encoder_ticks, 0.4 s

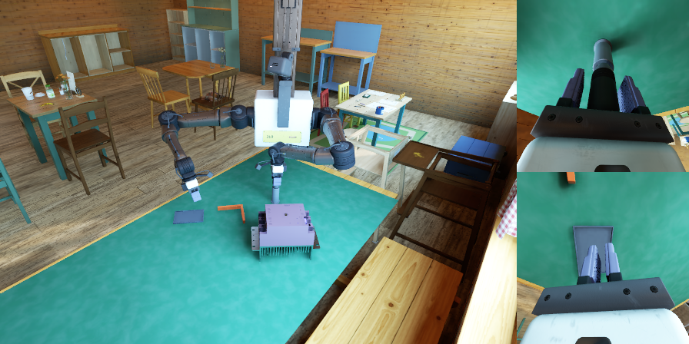R joints 56 87 -77 118 87 -55 94, 395 -422 113, 20 27 -94, 88 37 29, 12. L joints 88 7 -105 131 79 -79 41, 258 -28 142, 0 -1 -100, -99 -11 0, 56. Torso joints 301. Base. Camera 1611 -75 1024, -85 -3 -53, -4 100 0
2689,3043,1172,3392,3039,1427,3117,12,3053,2133,851,3537,2941,1147,2518,56,301,0,0,2048

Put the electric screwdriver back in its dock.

2689,3043,1172,3392,3039,1427,3117,12,3083,2135,890,3550,2990,1132,2520,56,301,0,0,2048
